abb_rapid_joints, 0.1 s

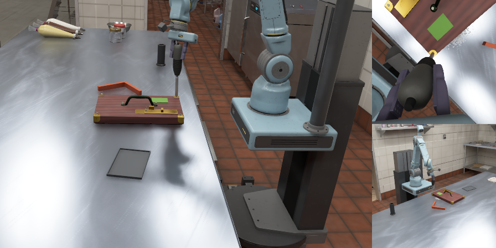R joints -1 10 -17 124 15 54 70, 443 -41 199, 15 27 -95, 86 -51 -1, 34. Torso joints 431. Base. Camera 579 1364 586, -13 -89 -43, -99 11 7
MoveAbsJ [-0.5,10.0,-17.1,123.9,15.0,54.1,69.8], vmax, fine, tool0;
g_MoveTo 34.1;
Set_torso [430.7];
Set_base [0.0,0.0,0.0];

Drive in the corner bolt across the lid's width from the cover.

MoveAbsJ [1.5,9.8,-16.9,125.4,18.6,53.3,65.3], vmax, fine, tool0;
g_MoveTo 0.0;
Set_base [0.0,-0.1,0.0];
